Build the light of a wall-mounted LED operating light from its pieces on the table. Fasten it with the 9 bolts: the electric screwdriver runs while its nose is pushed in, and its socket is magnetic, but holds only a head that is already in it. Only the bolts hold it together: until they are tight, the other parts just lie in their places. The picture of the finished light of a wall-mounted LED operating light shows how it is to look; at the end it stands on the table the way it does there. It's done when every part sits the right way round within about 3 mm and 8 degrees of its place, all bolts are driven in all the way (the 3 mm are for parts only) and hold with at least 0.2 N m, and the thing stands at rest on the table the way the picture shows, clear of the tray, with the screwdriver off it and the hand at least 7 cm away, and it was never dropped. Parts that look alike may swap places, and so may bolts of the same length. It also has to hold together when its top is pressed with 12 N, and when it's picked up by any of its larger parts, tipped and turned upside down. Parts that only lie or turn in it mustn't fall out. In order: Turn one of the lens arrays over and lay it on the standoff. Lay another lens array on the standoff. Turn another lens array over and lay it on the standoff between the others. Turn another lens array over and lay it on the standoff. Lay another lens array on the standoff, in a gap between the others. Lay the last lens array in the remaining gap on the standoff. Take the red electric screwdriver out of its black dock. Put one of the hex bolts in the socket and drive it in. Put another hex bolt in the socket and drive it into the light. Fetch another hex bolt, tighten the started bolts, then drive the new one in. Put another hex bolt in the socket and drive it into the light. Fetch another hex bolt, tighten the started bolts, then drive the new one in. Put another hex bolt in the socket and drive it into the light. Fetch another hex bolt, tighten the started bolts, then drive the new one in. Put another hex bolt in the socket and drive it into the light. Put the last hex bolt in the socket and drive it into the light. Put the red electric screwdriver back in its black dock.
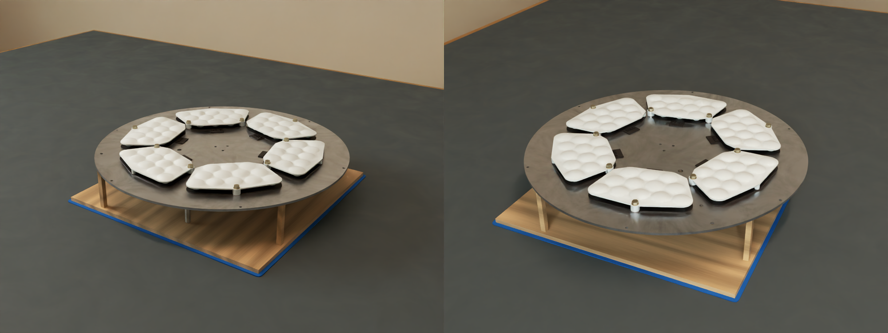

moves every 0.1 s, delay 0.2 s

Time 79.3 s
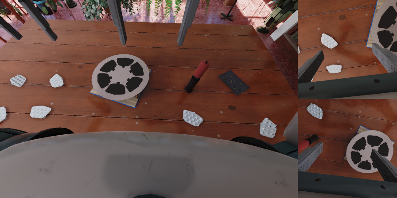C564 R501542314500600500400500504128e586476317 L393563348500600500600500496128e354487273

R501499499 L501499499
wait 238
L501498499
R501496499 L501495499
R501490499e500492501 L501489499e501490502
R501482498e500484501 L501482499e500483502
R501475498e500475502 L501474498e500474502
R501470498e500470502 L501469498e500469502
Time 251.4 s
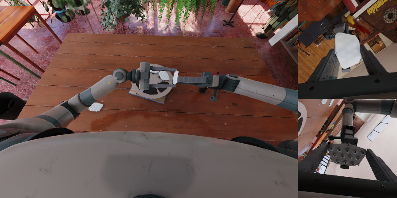C564 R531605329400499505498413450102e656576271 L533603332600501496504450586066e394626295

L499499499500500500490
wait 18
R499499499500500500518
hold
hold
hold
hold
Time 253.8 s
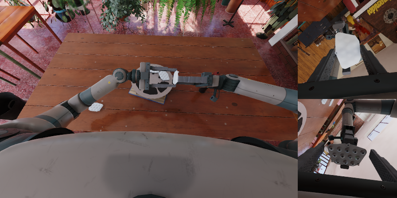C564 R531605329400499505498413450120e656576271 L533603332600501496504450587066e394626295

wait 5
R500499499 L497499499
R502500499 L494499499
R507500499 L489500500500500501500
R512500499 L483503500499500504500
R517499499 L479509502498500510500
R519499499 L477518504496500517500
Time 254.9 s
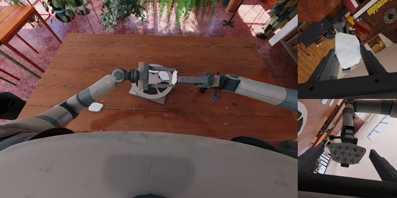C564 R532605329400499505498413450120e656575271 L531604332600502496505450587066e393626294

R517498498 L477527507495500526500
R513499498 L478535509493498533500
R508499498 L479538511492497538500
L480540512492495541500
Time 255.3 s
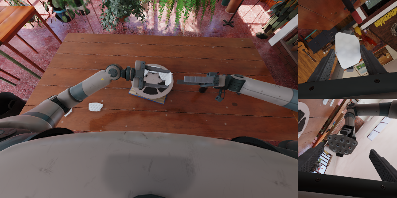C564 R538605329400499505498413450120e658573268 L525608333598517495512455588066e385618298

R501499499 L479540513493493542500
L477539514493492542500
L476538514494491542500
L474537514495491542500
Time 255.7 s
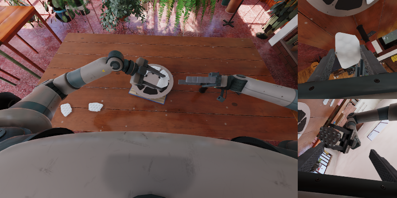C564 R540605329400499505498413450120e659572266 L518623337579561496525474593066e386605312

L474536513497490542500
L474534512498490542500
L475533510499490540500
L478533509500491536500
